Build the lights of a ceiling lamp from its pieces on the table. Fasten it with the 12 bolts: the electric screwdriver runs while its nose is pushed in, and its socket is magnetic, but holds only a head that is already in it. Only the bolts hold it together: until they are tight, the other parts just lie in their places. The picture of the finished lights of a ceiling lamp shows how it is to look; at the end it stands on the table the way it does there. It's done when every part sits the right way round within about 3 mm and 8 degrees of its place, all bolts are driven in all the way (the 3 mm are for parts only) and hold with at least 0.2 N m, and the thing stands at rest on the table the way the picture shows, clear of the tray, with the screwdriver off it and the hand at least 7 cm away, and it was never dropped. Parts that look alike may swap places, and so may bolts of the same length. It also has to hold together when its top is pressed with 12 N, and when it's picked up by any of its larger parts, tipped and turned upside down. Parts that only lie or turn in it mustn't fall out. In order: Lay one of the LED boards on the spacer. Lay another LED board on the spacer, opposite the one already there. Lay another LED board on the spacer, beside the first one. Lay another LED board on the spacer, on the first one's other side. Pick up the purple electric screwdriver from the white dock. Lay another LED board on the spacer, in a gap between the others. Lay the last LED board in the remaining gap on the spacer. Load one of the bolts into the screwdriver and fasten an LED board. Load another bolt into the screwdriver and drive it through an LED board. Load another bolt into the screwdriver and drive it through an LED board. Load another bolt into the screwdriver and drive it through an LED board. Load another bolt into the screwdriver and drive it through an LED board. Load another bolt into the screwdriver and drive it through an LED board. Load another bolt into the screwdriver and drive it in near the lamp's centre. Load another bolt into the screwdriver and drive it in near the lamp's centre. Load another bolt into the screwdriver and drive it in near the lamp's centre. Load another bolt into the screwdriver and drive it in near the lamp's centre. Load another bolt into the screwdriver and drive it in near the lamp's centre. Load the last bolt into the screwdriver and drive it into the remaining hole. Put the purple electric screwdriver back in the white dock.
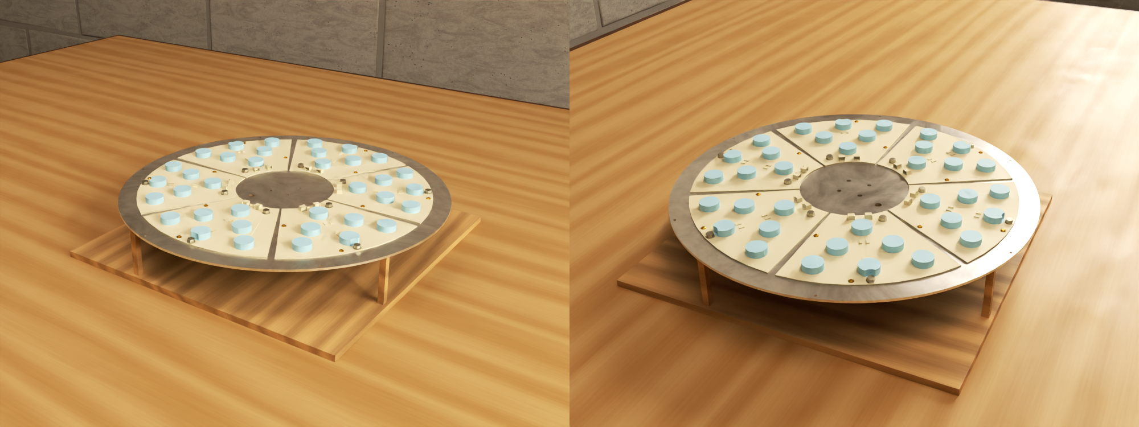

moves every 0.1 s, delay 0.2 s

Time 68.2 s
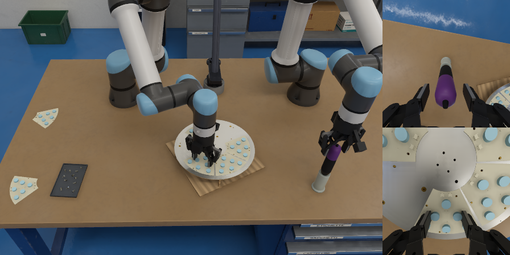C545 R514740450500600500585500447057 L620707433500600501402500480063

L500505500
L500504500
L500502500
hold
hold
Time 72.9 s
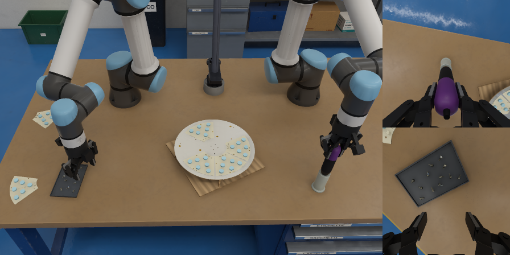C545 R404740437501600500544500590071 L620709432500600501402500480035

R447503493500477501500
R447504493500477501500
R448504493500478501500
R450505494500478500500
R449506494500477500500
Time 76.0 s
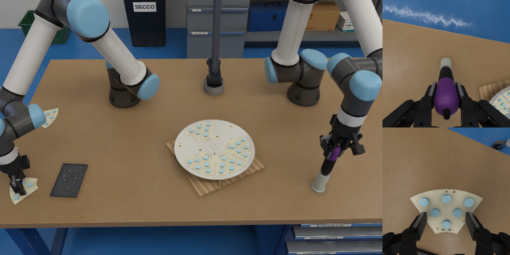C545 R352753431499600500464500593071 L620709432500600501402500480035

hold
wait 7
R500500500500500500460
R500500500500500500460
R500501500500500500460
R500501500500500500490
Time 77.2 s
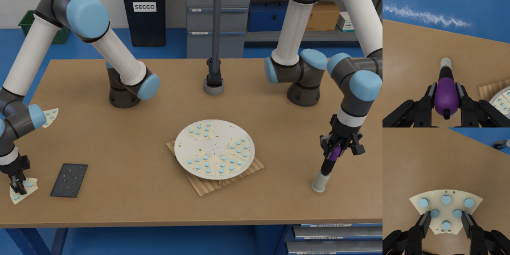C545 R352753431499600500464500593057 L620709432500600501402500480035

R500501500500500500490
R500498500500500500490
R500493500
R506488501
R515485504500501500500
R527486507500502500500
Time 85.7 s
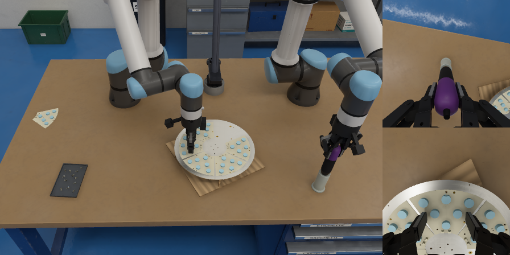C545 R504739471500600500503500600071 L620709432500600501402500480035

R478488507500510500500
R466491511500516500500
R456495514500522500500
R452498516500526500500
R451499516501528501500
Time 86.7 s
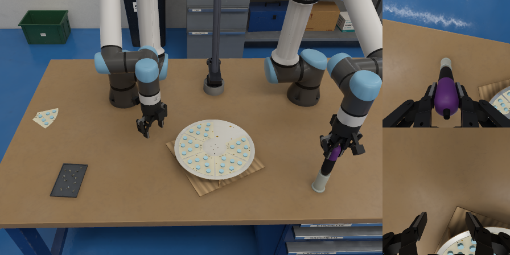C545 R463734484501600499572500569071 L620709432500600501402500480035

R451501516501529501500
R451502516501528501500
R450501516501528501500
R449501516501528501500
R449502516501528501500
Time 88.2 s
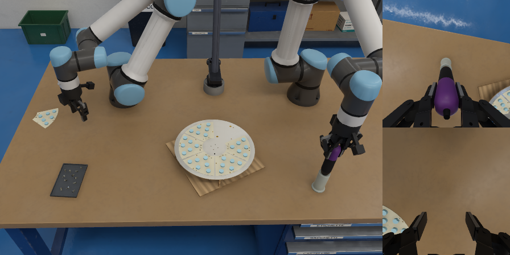C545 R382739510501600500565500424071 L620709432500600501402500480035

R451506515501528502500
R452506516501528501500
R452507516500528501500
R454509514500527501500
R462511512501523501500
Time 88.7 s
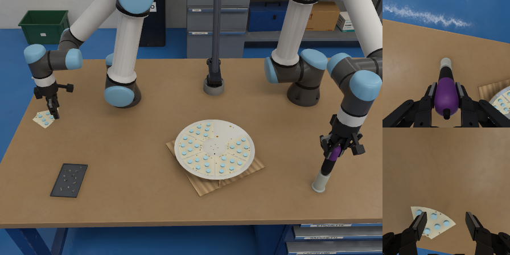C545 R355742519500600500517500402071 L620709432500600501402500480035

R469512510501519501500
R481511505500512501500
R491510502500507501500
hold
R499501500
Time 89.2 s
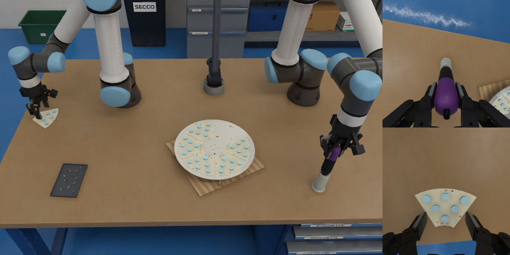C545 R342748523500600501487501401071 L620709432500600501402500480035

R499500500
hold
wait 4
R500501500
R501503501
R501505501499500500500
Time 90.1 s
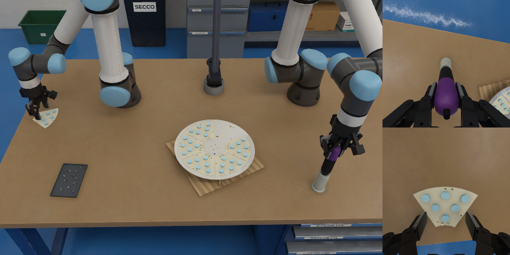C545 R341749523500600501487501401071 L620709432500600501402500480035

R501506501
R500506501
R500505500
R500505500
R500504500
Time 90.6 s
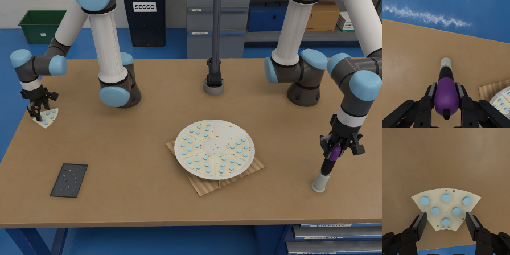C545 R342752524500600500487500401071 L620709432500600501402500480035

R500503500
R500502500
hold
R500501500
hold
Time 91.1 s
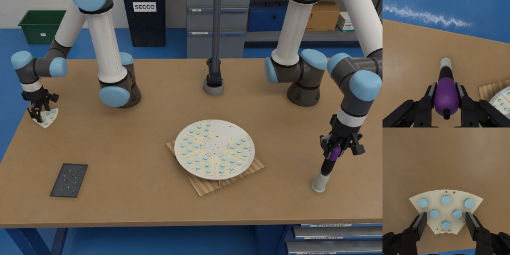C545 R342753524500600500487500401071 L620709432500600501402500480035

hold
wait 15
R500500500500500500460
R500500500500500500460
R500500500500500500460
R500501500500500500490
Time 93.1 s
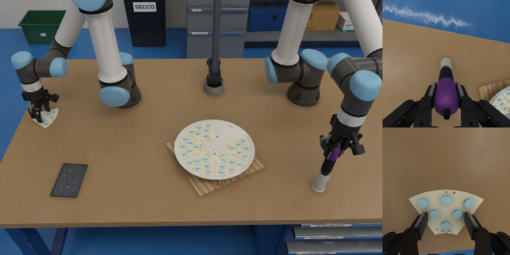C545 R342753524500600500487500401057 L620709432500600501402500480035

R500499500500500500490
R500495500500500500490
R503489499
R513485495500498500500
R524483491500497500500
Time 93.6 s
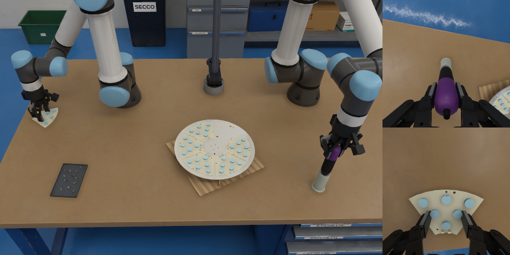C545 R342751523500600500487500401057 L620709432500600501402500480035

R535483487501495500500
R545485484501493500500
R548488483500492500500
R549490483500492499500
R549491484500491498500
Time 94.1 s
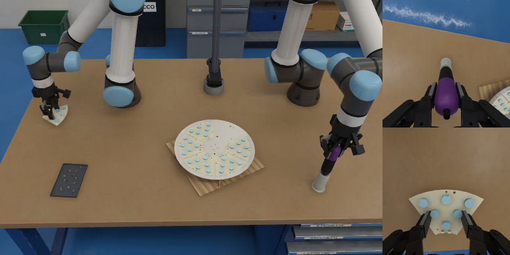C545 R363743516498600500498500400057 L620709432500600501402500480035

R550491485500491498500
R549492485500491499500
R548493485500491499500
R550492484499491499500
R551493485499491498500
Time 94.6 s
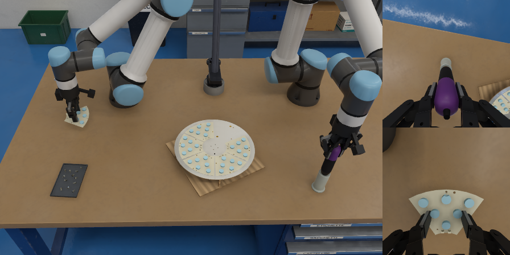C545 R389738508498600500514501401057 L620709432500600501402500480035

R552494486500491498500
R551494488500491498500
R552494488500490499500
R552495488500491499500
R552495489500491498500
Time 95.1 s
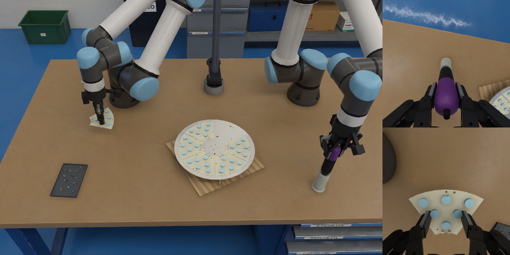C545 R418734500498600500531501405057 L620709432500600501402500480035

R553495489500491498500
R552496490499491499500
R553496490499491499500
R553497491500491498500
R553498492500491498500
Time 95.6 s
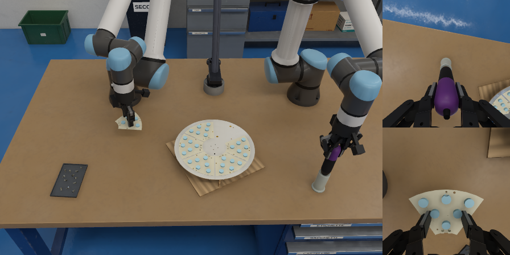C545 R447732495498600499547500412057 L620709432500600501402500480035

R554498493500491499500
R554498494500491499500
R554499495500491498500
R552500495500491498500
R553500496500491498500
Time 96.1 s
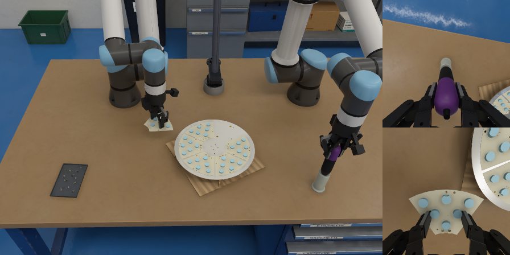C545 R476730491498600499561501421057 L620709432500600501402500480035

R554501496500491498500
R554501496500491498500
R553502497500491499500
R553502497500491499500
R554503498500491498500
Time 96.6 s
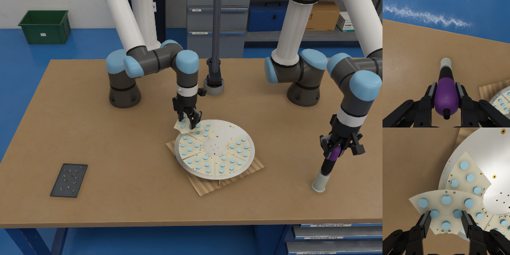C545 R505731490498600499574501432057 L620709432500600501402500480035

R554504498500491498500
R551506499500491499500
R544509500500493499500
R535510500500495498500
R522510500500496498500
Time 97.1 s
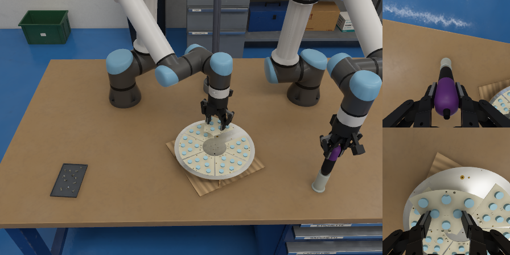C545 R532733489499600499583501445057 L620709432500600501402500480035

R511509499500498499500
R505506499
hold
hold
hold
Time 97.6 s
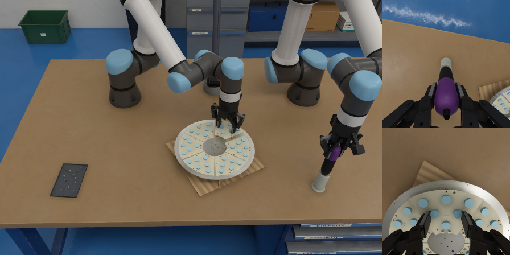C545 R539737489500600499585500448057 L620709432500600501402500480035

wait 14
R500502500
R499504499
R499505499
R499505499500499500500
R500505499
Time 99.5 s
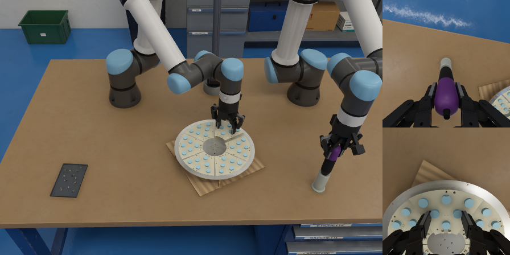C545 R538738489500600499585500448057 L620709432500600501402500480035

R500505500
R500504500
R500503500
hold
hold
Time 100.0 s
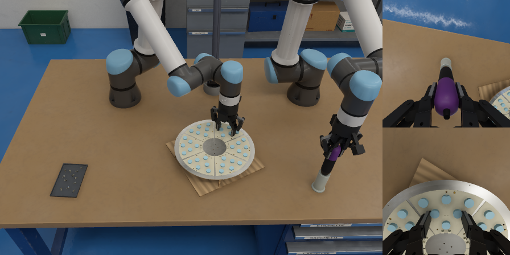C545 R538740489500600499586500449057 L620709432500600501402500480035

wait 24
R500501500500500500514
hold
hold
hold
R500497500 L500497500
R499492500 L500491500
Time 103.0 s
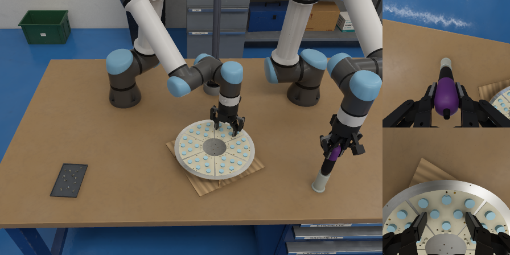C545 R538741489500600499586500449071 L620709432500600501402500480035

R494488497 L500479500
R484487493 L500465500
R472488489 L500458500
R461493485 L499458500
R454496482500500500460 L497463500
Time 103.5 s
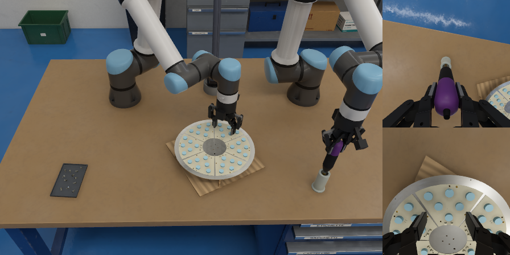C545 R533735487500600499586499449071 L620698433499600501402500480035

R453497481500500500460 L493468500500501500500
R453498480500499501460 L483475501500502500500
R451499480500499501467 L467479503500503500500
R451499481 L457483505500503500500
R451499481 L451485506500504500500
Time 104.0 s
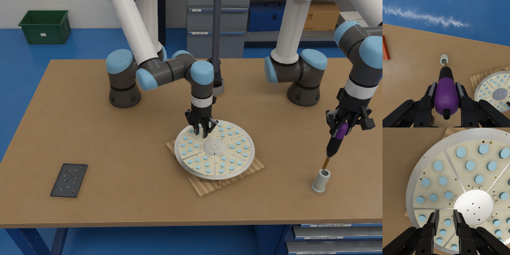C545 R508733477501600499586499449021 L614681433500600501402500482035

R453500481 L449487505500504501500
R451500481 L447488505500504501500
R451500481 L448488505500505500500
R451500481 L448488506499505500500
R451500480500499501500 L448488506499504501500
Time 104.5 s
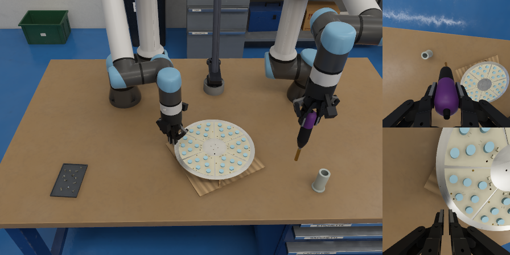C545 R481733466501600499586499449009 L587674436500600501401500490035

R452500480 L449488506500504501500
R452500481 L449488506500505501500
R451500481 L448487505500505501500
R451501480 L449487505500504500500
R451501480 L449488505500504500500
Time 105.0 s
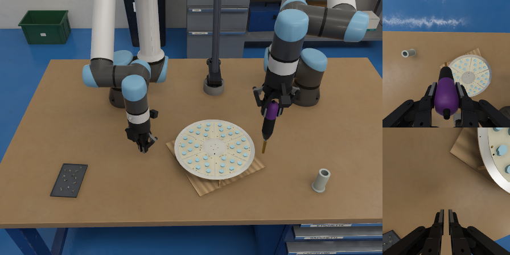C545 R454733456501600500587499450009 L558668440500600500400500499035

R451500480 L449488506500504501500
R452501481500499501500 L450488506500504501500
R451501480 L449489505500505500500
R452500481 L450491505500505500500
R453500481 L456496505500504501500
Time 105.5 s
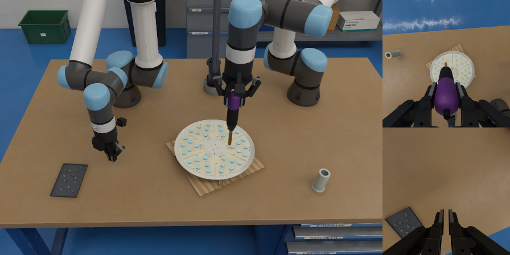C545 R427733445501600500587499451009 L530661443500600500400500506035

R453501481 L465501504
R452503481 L476506502500501501500
R452504481 L488508501500501500500
R457505483500499501500 L497506499
R465506486 L500502500
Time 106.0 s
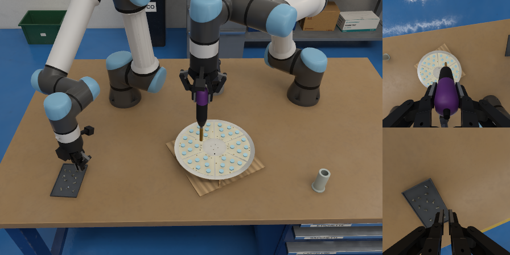C545 R401734435500600500587500451009 L510662445500600500401500512035

R474508490
R486509494
R494507497
hold
hold
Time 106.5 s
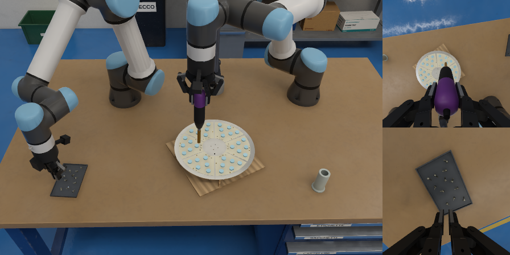C545 R386738429500600500588500452009 L510663445500600500401500512035

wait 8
L500499500
hold
hold
hold
hold
hold
hold
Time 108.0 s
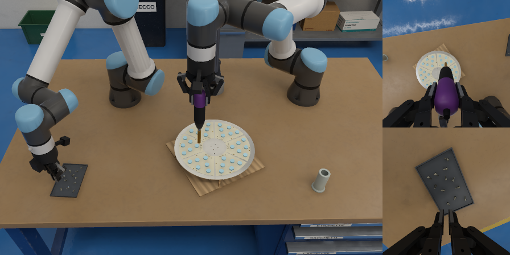C545 R386739429500600500588500452009 L510663445500600500401500512035

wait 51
R500501499500498500503
R501504497500494500503
R501507495500486500496
R502510495499477500500
R502512495499472500500
R502513494500471500500
R501513494500474500500
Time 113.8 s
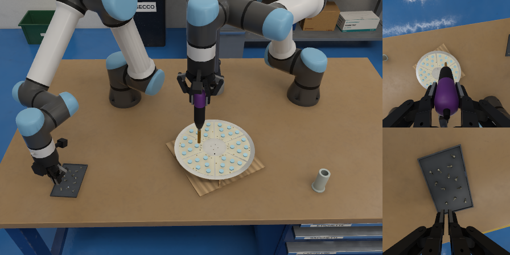C545 R387742427500600500597500477006 L510663445500600500401500512035

R501512496500482500500
R501508497500491500500
hold
hold
R500500501500500500500
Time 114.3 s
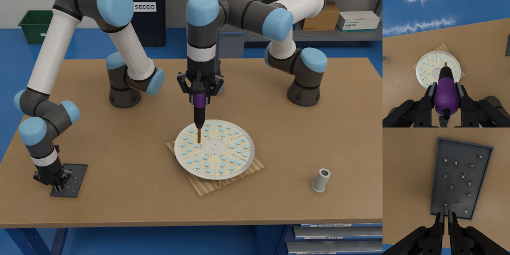C545 R388748424500600500599500511006 L510663445500600500401500512035

hold
R500500500
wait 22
R500502500500497500500
R500504500499493500500
R501506500499493500500
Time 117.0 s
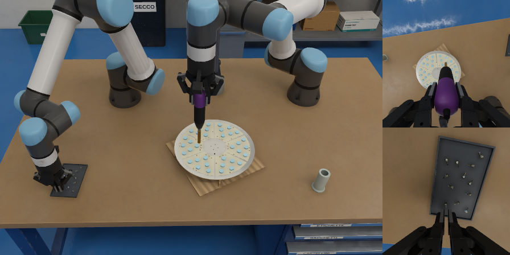C545 R388748425500600500599500512006 L510663445500600500401500512035

R500506500500494500500
R500505500500496500500
R500504500
R500504500
R500503500
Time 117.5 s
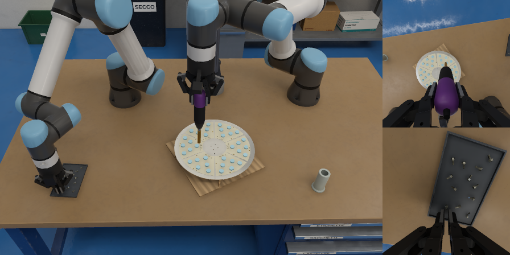C545 R388751425500600499598500522006 L510663445500600500401500512035

hold
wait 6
R500501499
R500501499501499500500
hold
hold
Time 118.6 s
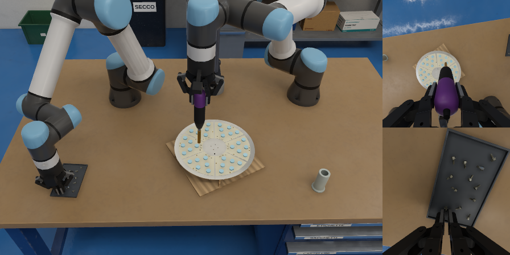C545 R388752424500600500597500522006 L510663445500600500401500512035

hold
R500501500
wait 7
R500501501500501501500
R499501501
R498501502500500500500
hold
R499501502
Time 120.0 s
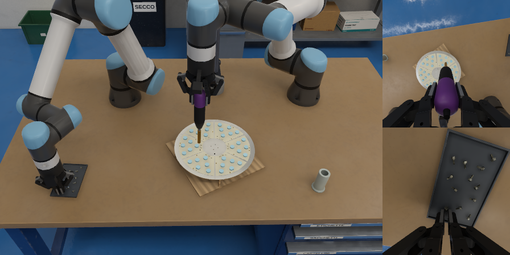C545 R387752425499600500598501522006 L510663445500600500401500512035

R499501501
R499501501500500500494
hold
hold
hold
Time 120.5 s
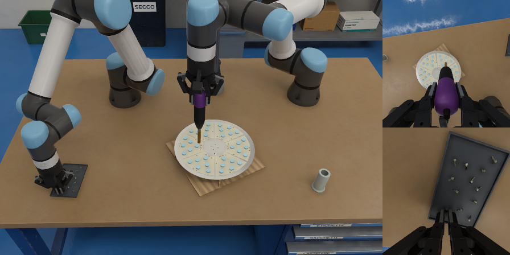C545 R387752425499600500597501522002 L510663445500600500401500512035

hold
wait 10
R500497500
R501491500
R510484501502503501500
R522480503506506501500
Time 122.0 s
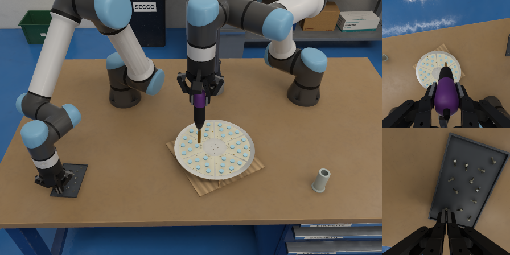C545 R387750425499600500597501522002 L510663445500600500401500512035

R535479505510509501500
R544482508514512501500
R550484508516515501500
R550485508517516500500
R552486508518516499500
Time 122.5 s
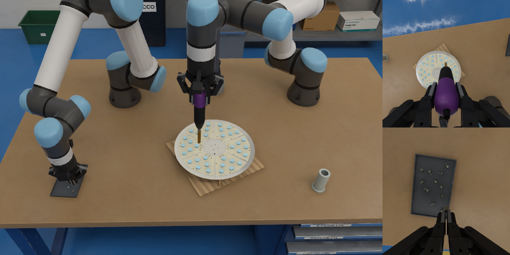C545 R406740428498598519600501503002 L510663445500600500401500512035

R552486509517516497500
R552486509517516496500
R552486508517516495500
R553487507517516494500
R552486507516516493500
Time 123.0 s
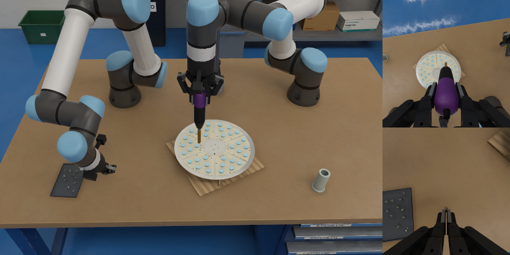C545 R435732433512588546596501474002 L510663445500600500401500512035

R554486508516516492500
R554486508516516492500
R553486508516517491500
R553486507515517489500
R552487506514517488500
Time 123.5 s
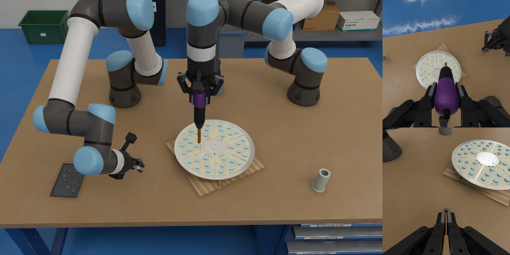C545 R464725437537569562585501447002 L510663445500600500401500512035

R552487506513516488500
R553486507512517488500
R552487508512517487500
R547489508511516487500
R538492507509514488500
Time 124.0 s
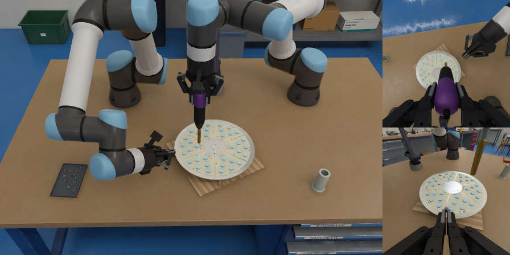C545 R493718442568544559566500425002 L510663445500600500401500512035

R528494506506511490500
R518497505503508494500
R509498503502504497500
hold
hold
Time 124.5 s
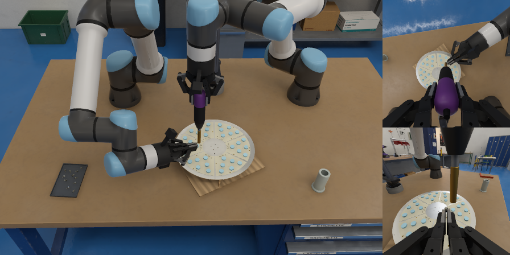C545 R506715445582528551553500415002 L510663445500600500401500512035

hold
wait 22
L499500502
L498502504
L498503506
L498503506
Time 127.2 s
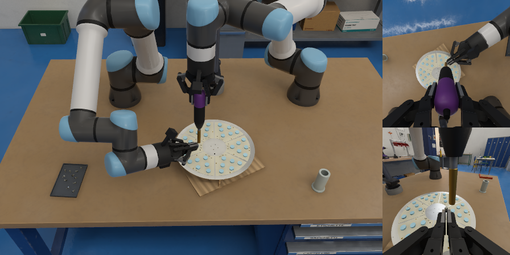C545 R506715445582527551553500415002 L510664446500600500401500512035

L498503504
L499504501
L500503500
hold
L500500500
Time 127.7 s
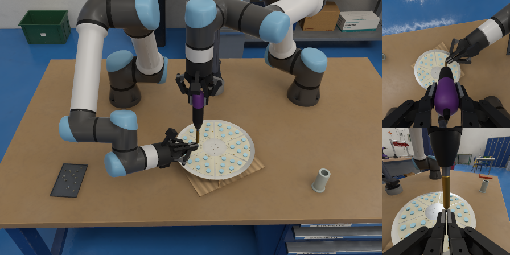C545 R506715445582527551553500415002 L509666447500600500401500512035

L499500499
L498500499
L498500499
L499500500500494500500
L500500500500486501500
L501499500499476501500
